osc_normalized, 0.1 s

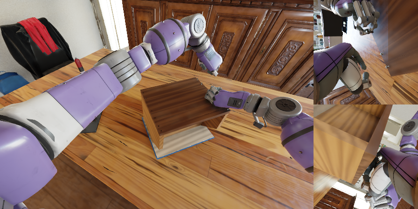R 629 18 218, 79 57 -23, -58 81 0, 0, tips 18 40 106, 19 53 108, 7 43 71, -10 41 63. L 721 69 255, 66 2 -75, 28 92 28, 2, tips 18 -34 106, 18 -59 108, 6 -43 74, -10 -40 66. Base. Head 28 46. Camera 158 37 554, 62 32 -72, 46 -89 0

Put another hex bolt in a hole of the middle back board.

[0.000, 0.000, 0.000, 0.000, 0.000, 0.000, 1.00, 0.000, 0.000, 0.000, 0.000, 0.000, 0.000, 0.000, 0.000, 0.000, 0.000, 0.000, 0.000, 0.000, 0.000, 0.000, 0.000, 0.000, 0.000, 0.96, 0.000, 0.000, 0.000, 0.000, 0.000, 0.000, 0.000, 0.000, 0.000, 0.000, 0.000, 0.000, 0.000, 0.000, 0.000, 0.000, 0.000]
